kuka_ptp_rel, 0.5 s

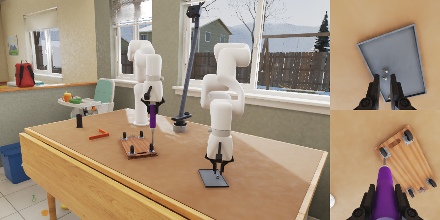R joints 51 21 1 88 -1 71 27, 424 122 241, 1 0 -100, 42 -91 0, 31. L joints -37 11 10 136 -4 32 1, 447 526 51, 0 0 -100, 41 -91 0, 17. Camera 1305 929 500, -76 -62 -21, -64 77 2

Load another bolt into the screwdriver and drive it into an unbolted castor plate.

R: PTP_REL {A1 -0.07, A2 0.57, A3 0.06, A4 1.04, A5 -0.04, A6 -1.61, A7 0.01}
R: GRIP(0.0)
